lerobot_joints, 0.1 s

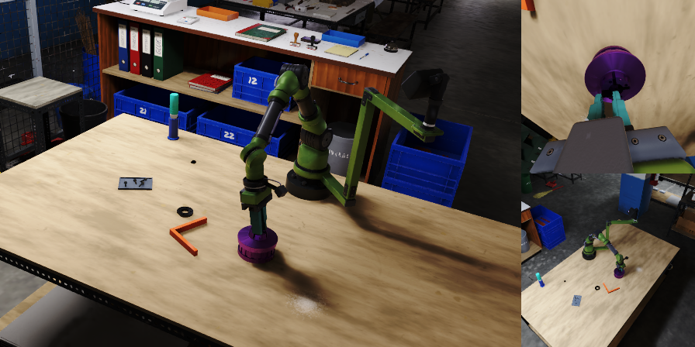R joints -27 32 17 93 -13 62 70, 329 329 100, -12 18 -98, -75 -66 -3, 18. Camera 853 1462 948, -36 -80 -47, -93 36 10
{"j1.pos": -26.9, "j2.pos": 32.4, "j3.pos": 16.8, "j4.pos": 93.1, "j5.pos": -13.0, "j6.pos": 62.4, "j7.pos": 70.3, "grip.pos": 19}

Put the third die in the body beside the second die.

{"j1.pos": -29.4, "j2.pos": 32.3, "j3.pos": 15.1, "j4.pos": 93.2, "j5.pos": -15.5, "j6.pos": 62.0, "j7.pos": 73.5, "grip.pos": 11}
